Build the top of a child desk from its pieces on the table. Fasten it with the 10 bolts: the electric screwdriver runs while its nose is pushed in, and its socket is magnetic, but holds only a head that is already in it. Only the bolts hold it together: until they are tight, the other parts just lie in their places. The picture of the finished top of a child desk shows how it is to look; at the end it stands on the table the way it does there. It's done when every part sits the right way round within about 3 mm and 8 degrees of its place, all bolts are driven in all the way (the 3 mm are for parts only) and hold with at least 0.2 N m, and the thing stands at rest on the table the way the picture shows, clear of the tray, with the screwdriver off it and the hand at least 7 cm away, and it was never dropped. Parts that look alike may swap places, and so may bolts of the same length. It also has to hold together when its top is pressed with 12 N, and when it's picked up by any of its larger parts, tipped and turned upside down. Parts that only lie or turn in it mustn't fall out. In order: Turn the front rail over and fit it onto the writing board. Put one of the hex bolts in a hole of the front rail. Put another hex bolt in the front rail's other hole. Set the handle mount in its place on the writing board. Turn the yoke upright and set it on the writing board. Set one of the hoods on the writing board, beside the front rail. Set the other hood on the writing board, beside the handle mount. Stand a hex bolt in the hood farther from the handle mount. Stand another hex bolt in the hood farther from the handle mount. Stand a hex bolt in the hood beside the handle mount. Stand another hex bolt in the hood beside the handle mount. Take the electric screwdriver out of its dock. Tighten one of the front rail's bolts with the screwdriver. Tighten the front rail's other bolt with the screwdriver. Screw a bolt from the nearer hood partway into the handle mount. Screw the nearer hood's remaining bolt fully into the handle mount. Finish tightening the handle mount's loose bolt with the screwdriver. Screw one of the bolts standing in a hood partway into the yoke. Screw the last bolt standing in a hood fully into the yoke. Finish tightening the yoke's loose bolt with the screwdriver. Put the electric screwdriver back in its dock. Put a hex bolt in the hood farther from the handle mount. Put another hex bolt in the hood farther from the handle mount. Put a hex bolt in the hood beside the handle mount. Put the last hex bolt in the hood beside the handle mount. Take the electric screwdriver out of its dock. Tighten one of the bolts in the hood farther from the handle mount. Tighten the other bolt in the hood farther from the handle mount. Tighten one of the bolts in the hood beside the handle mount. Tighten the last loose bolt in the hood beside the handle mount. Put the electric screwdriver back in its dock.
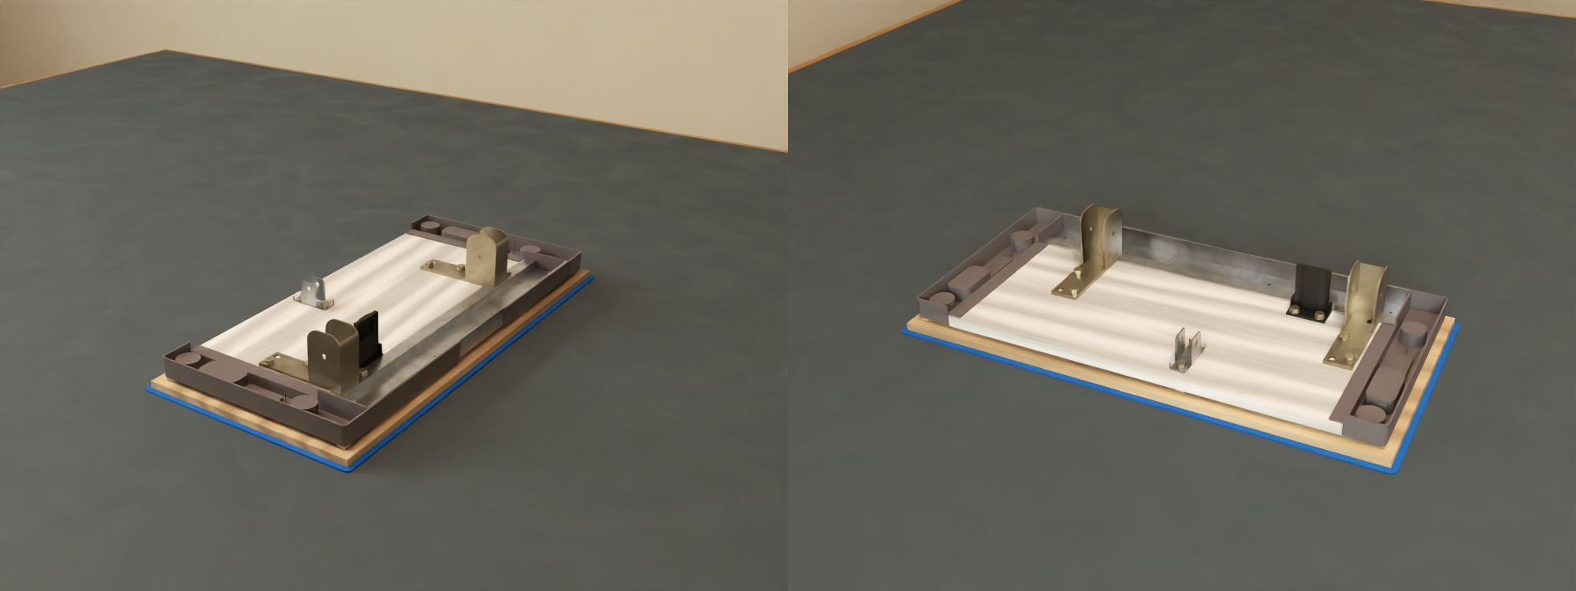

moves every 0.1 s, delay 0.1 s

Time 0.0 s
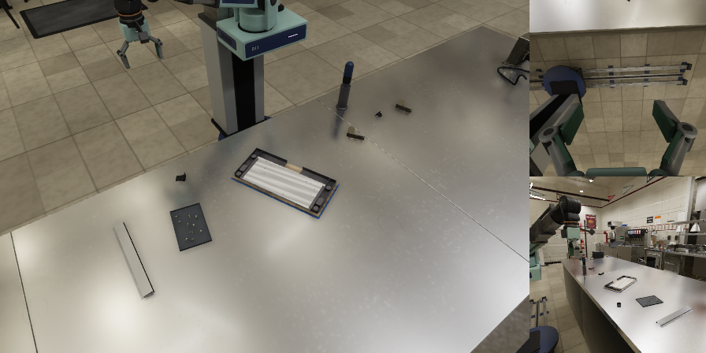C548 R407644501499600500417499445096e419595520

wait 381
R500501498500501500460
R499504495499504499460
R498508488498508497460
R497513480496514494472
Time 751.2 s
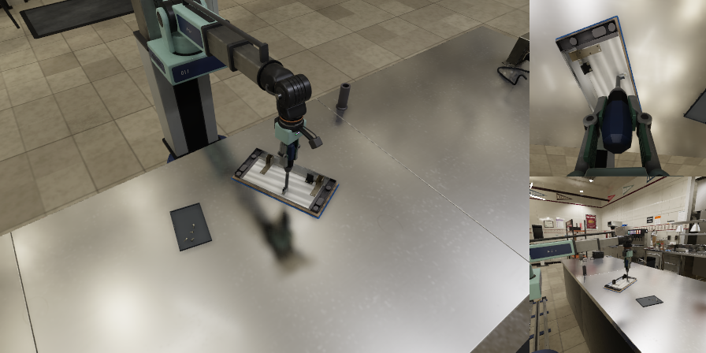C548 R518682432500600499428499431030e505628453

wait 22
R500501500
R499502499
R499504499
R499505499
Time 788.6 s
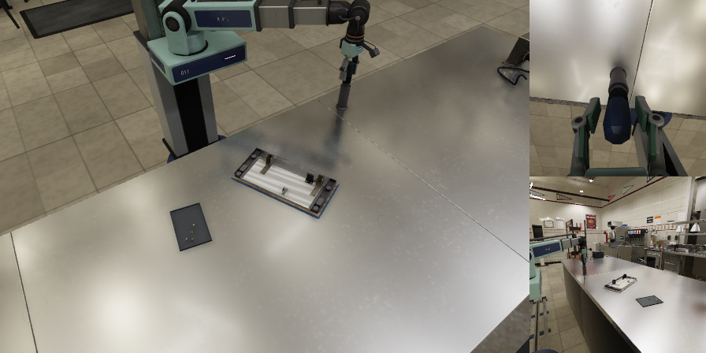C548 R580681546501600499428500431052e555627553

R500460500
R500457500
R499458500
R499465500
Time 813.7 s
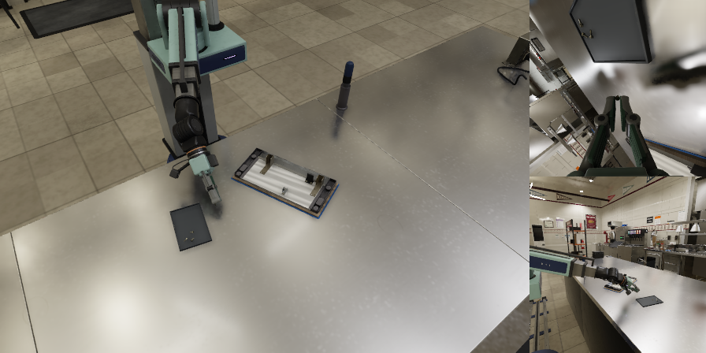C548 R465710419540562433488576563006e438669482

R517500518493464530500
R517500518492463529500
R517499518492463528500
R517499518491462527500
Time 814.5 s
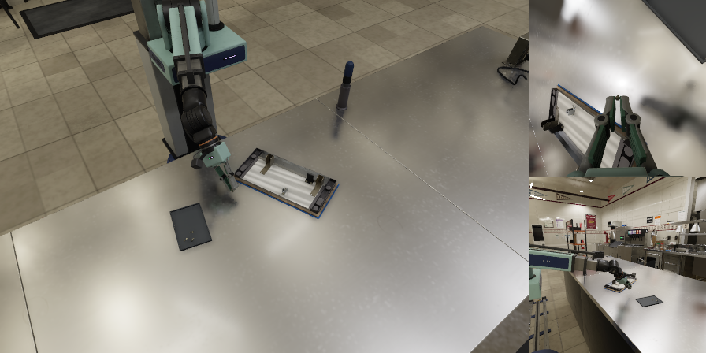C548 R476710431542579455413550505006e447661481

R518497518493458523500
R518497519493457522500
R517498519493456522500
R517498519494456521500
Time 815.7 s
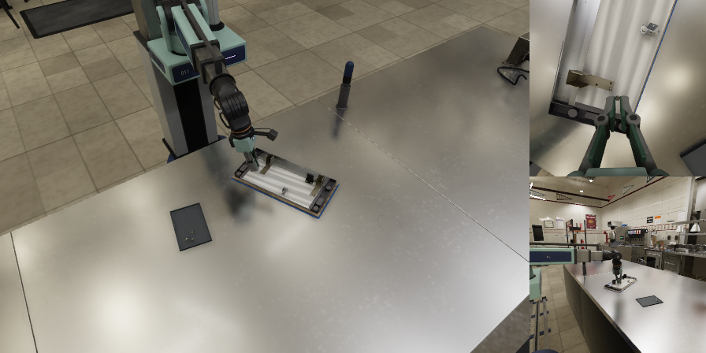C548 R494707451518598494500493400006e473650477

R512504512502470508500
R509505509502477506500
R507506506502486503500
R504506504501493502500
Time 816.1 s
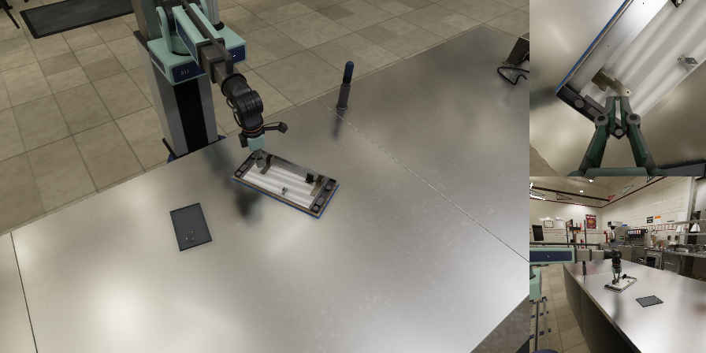C548 R497709455512599500529496404006e479651476

hold
hold
R500501500
hold
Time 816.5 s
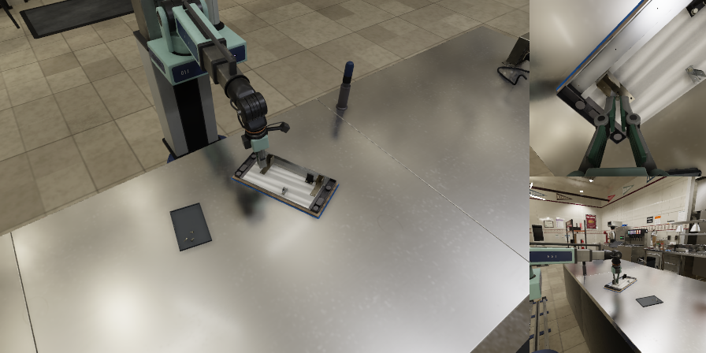C548 R497710455510599501533497405006e480652476

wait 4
R500500500500499500500
hold
hold
hold
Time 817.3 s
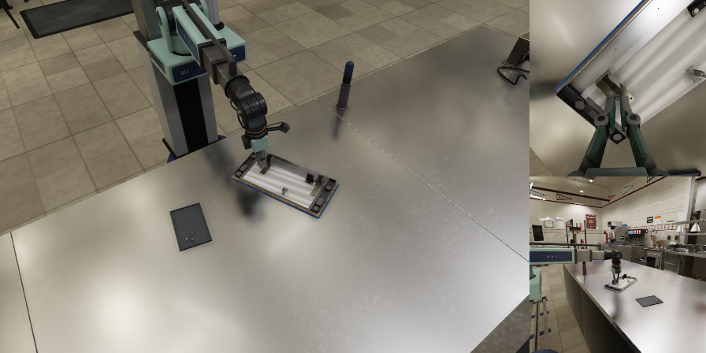C548 R497710455510599501533497406006e480652476

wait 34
R500502500
R501504500
R501505500
R501504500
hold
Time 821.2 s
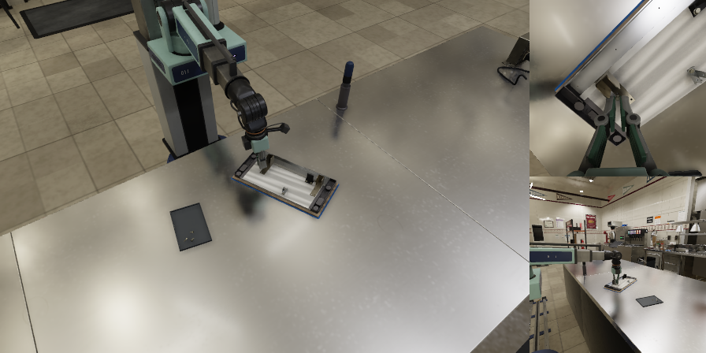C548 R498711455510599501533497406006e480653476

hold
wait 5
R500501500
R500504500
R500506500
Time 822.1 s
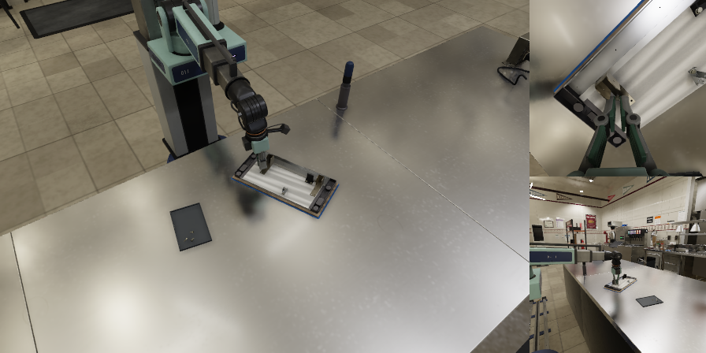C548 R498712455510599501533497406006e480654476

R500506500
hold
hold
hold
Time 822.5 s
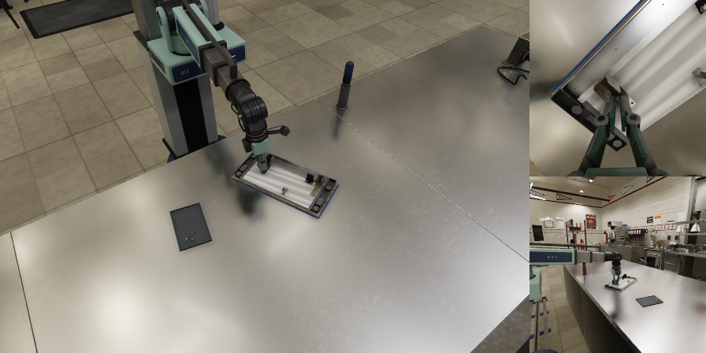C548 R498713455510599501533497406006e480655476

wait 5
R500500500500500500504
hold
hold
hold
hold
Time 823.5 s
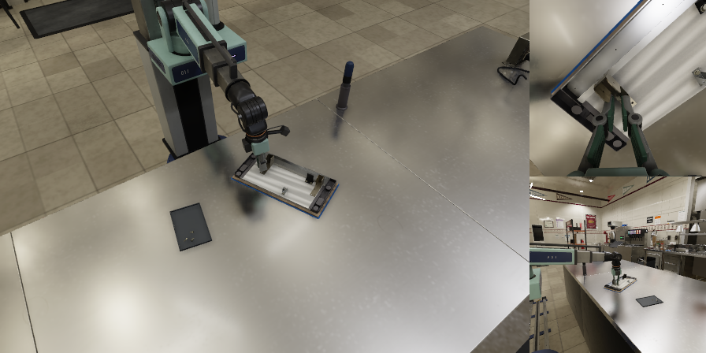C548 R498713455510599501533497406011e480655476

R500499500
R500497500
R499494500
R498492500
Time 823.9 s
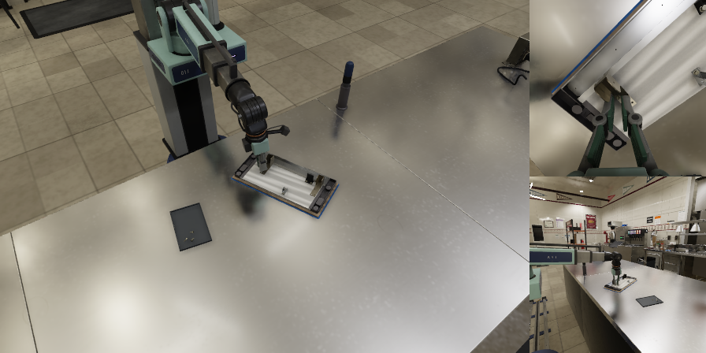C548 R498713455510599501533497406011e480654476

R498491499
R498493499
hold
hold
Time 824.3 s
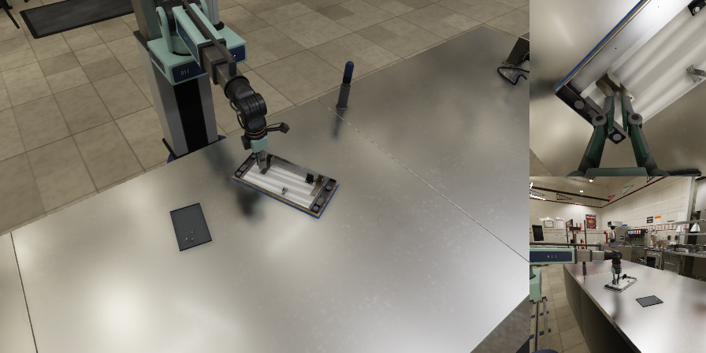C548 R497710455510599501533497406011e480652476

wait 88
R500500499
R497500496499501503500
R492500490499501506500
R485500481498502511500
R479501472498502516500
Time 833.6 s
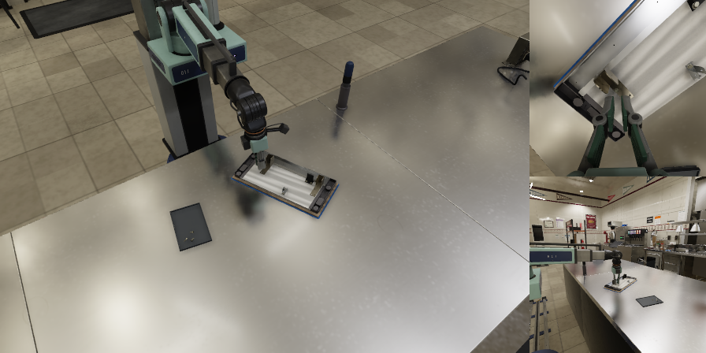C548 R495710453506600500533498405011e481652474

R471501462497504522500
R465501454496505526500
R460501448496506530500
R458500445496507532500
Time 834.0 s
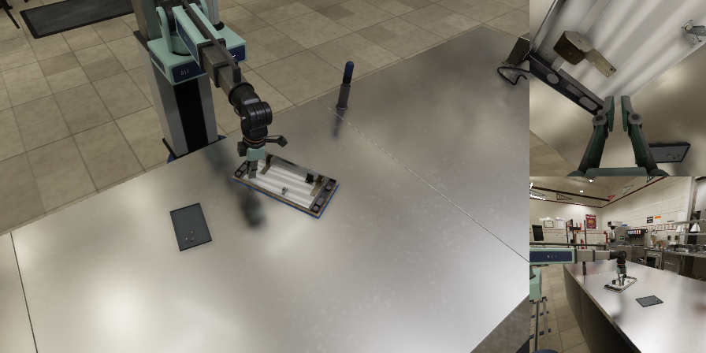C548 R486710440482598497528502404011e486653462

R458500444496508533500
R458500445495508534500
R458500445495509534500
R458501446494509534500
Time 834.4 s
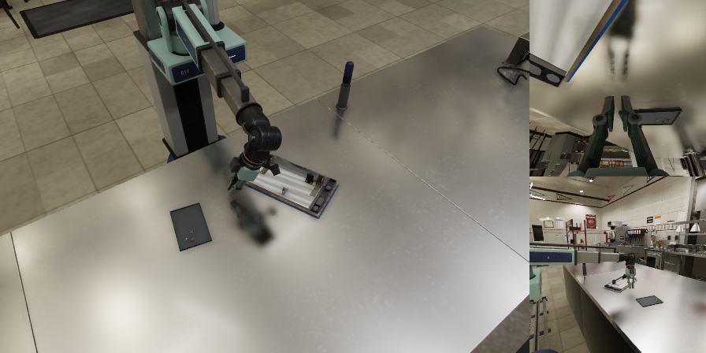C548 R470710419442582496516506402011e492661444

R458501446494509534500
R460501448494509533500
R464502454495508530500
R470504461495507525500
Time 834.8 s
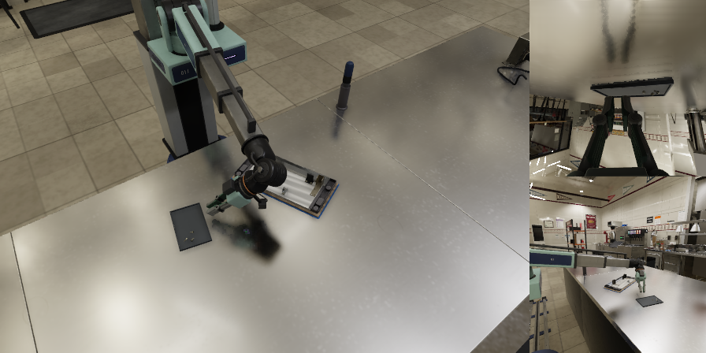C548 R458710404419558498505504400011e494675424

R477507470496505519500
R483508479497503514500
R490508487
R496507494499501504500
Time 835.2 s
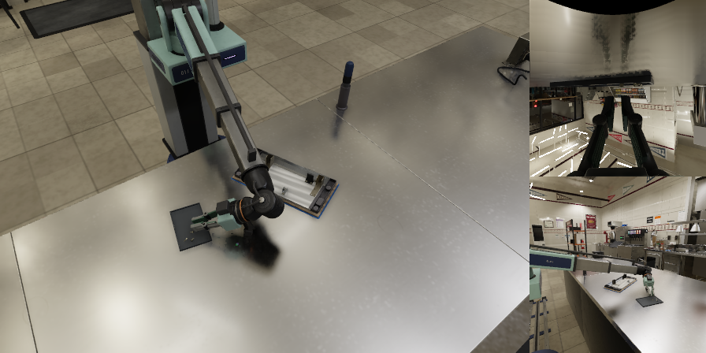C548 R450713394408539501499500400011e493686415

hold
hold
hold
hold
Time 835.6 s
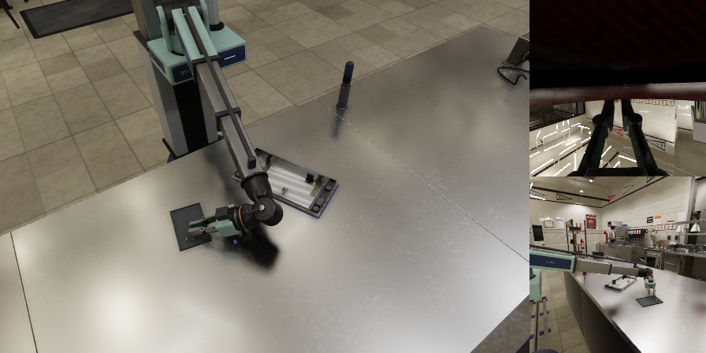C548 R450714393407537502498499400011e493687414

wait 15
R499501501500498501500
R499503503500497501500
R498505503500497500500
R498506502
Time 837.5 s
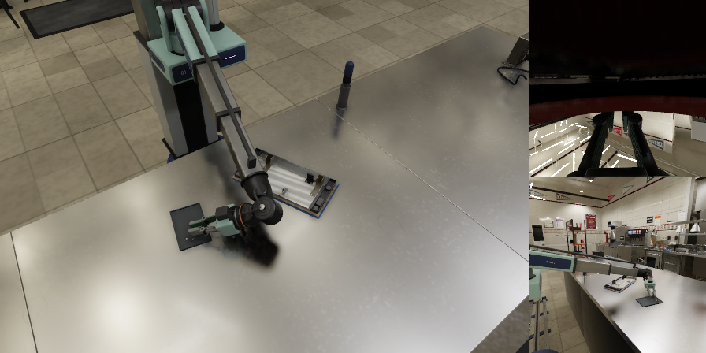C548 R449715393407537499500499400011e493688416

R498505501
R498504500
R498503500
R498503500
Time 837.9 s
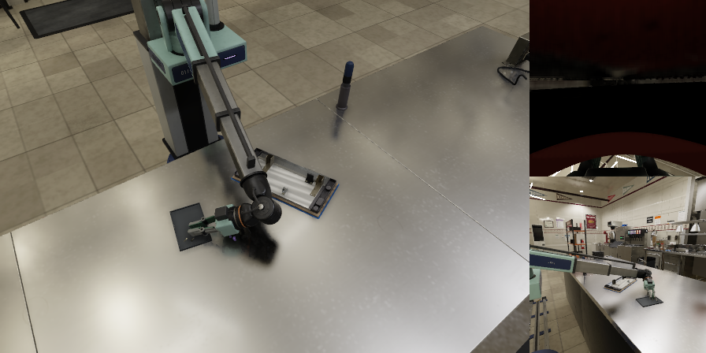C548 R449716394407537499501499400011e492690416

R499503500
R499502500
R499502500
R500500500
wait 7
R500501500
hold
R499502500
hold
R500500500
hold
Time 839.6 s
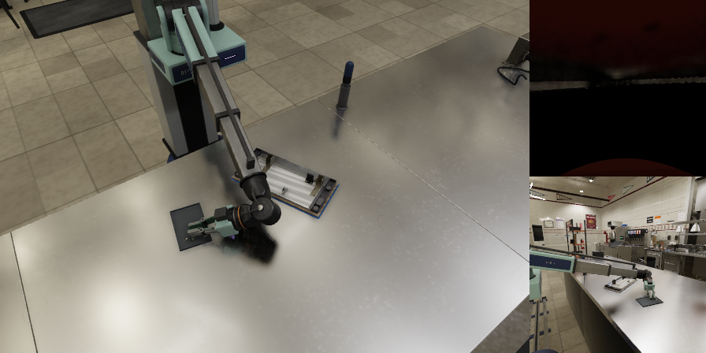C548 R448717394407537499501499400011e492690416

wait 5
R500500500500500500496
hold
R500500500500500500496
hold
hold
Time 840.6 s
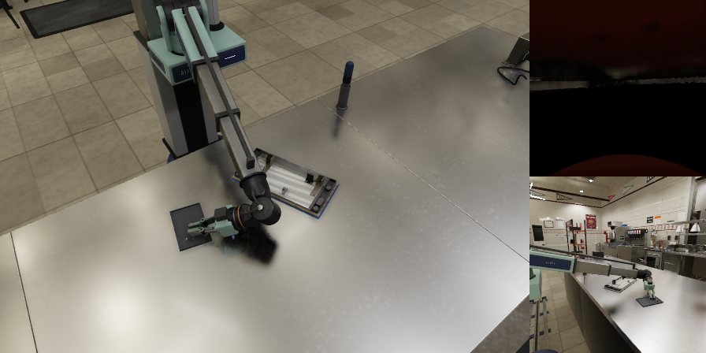C548 R448717394407537499501499400006e492690416

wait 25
R501498501
R503496503502499498500
R508493508505497495500
R514491515509495491500
R522489524513493485500
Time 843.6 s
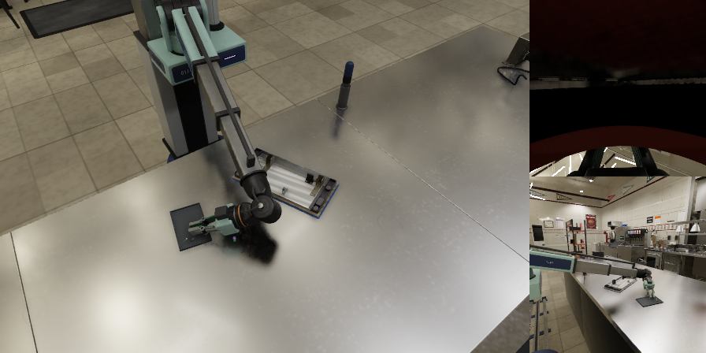C548 R450715395408540498503503400006e493686419

R529489532518490480500
R537490539522485474500
R543492545524481470500
R547493549524478468500
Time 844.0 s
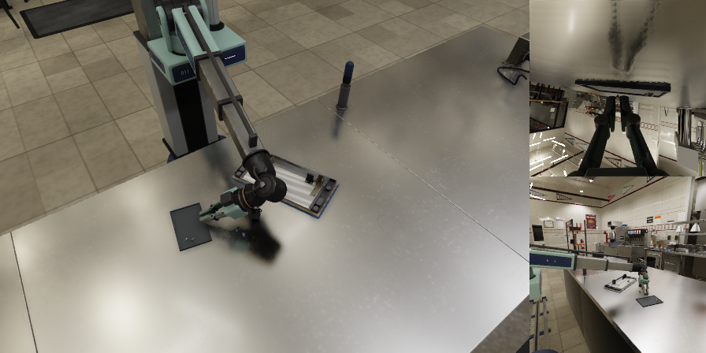C548 R460712406421561498519521404006e495671431

R548494550524476467500
R549493551522474467500
R549493551521473467500
R549493551518473467500
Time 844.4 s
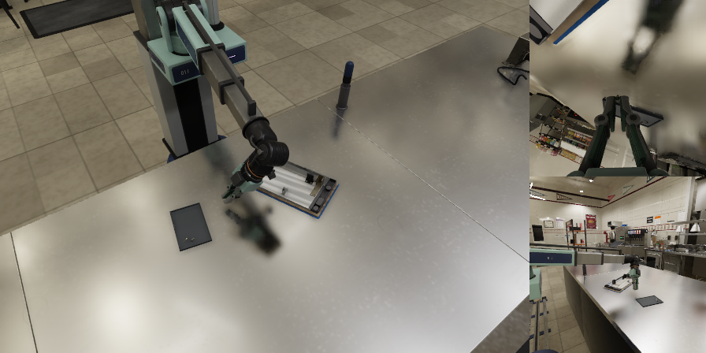C548 R478710425453588500559532425006e493657447

R546494549516473467500
R542496544513475470500
R536498539510478474500
R529501531507483480500
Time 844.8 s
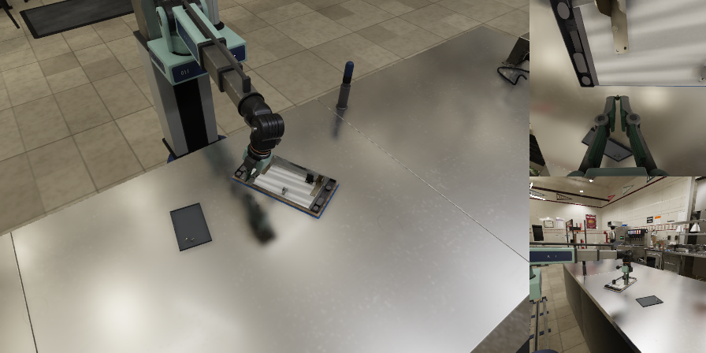C548 R491708439482598506584519449006e490651458

R521503523505488485500
R513505514503493491500
R506506507
R502504503501499498500
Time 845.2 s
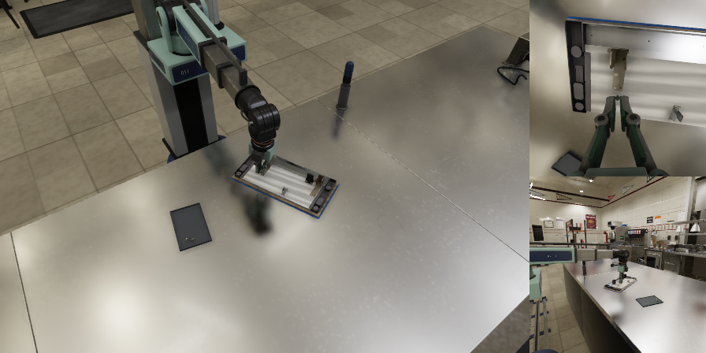C548 R498709447497599510592507462006e488652463

hold
hold
hold
hold
